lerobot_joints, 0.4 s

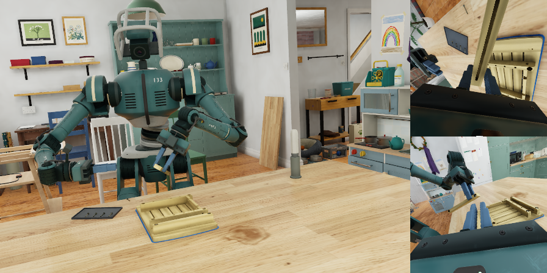R joints 42 37 -48 68 -34 71 -97, 514 -114 170, 0 100 0, 100 0 0, 9. L joints 40 28 -41 107 62 -80 36, 474 44 146, 22 -57 -80, 32 81 -49, 27. Torso joints 384. Base. Camera 1741 74 447, -98 11 -16, 12 99 -8
{"right_j1.pos": 41.7, "right_j2.pos": 37.4, "right_j3.pos": -48.2, "right_j4.pos": 68.4, "right_j5.pos": -33.6, "right_j6.pos": 71.2, "right_j7.pos": -97.3, "right_grip.pos": 8, "left_j1.pos": 39.6, "left_j2.pos": 28.1, "left_j3.pos": -41.0, "left_j4.pos": 106.9, "left_j5.pos": 61.8, "left_j6.pos": -79.9, "left_j7.pos": 36.3, "left_grip.pos": 24, "t1.pos": 384.2, "forward.pos": 0.0, "left.pos": 0.0, "turn_left.pos": 0.0}

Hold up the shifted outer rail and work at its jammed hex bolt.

{"right_j1.pos": 41.7, "right_j2.pos": 37.4, "right_j3.pos": -48.2, "right_j4.pos": 68.4, "right_j5.pos": -33.6, "right_j6.pos": 71.2, "right_j7.pos": -97.3, "right_grip.pos": 9, "left_j1.pos": 41.0, "left_j2.pos": 20.3, "left_j3.pos": -39.5, "left_j4.pos": 97.0, "left_j5.pos": 68.4, "left_j6.pos": -81.3, "left_j7.pos": 43.2, "left_grip.pos": 0, "t1.pos": 384.2, "forward.pos": 0.0, "left.pos": 0.0, "turn_left.pos": 0.0}
